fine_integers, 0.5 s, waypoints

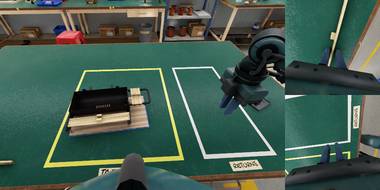R 379 -290 146, 0 1 -100, -100 -8 0, 17. L 301 580 16, 0 0 -100, -100 2 0, 21. Base. Camera 110 -5 492, 70 -4 -71, -6 -100 0
37947,-28973,14597,-23103,21238,118,1684,30074,57961,1595,22014,-22409,15,2084,0,0,0

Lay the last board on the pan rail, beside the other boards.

37953,-28985,14613,-22985,21417,166,1684,30058,57940,1621,22007,-22422,11,0,-4,5,0
